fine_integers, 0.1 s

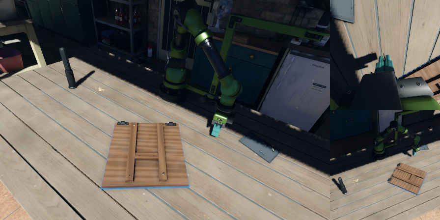R 202 335 59, 0 0 -100, 99 13 0, 6. Camera 792 431 593, -67 -40 -62, -57 82 8
20155,33482,5922,-20668,-23611,11,598

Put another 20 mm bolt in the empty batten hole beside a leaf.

22591,29742,5860,-19186,-24826,6,27
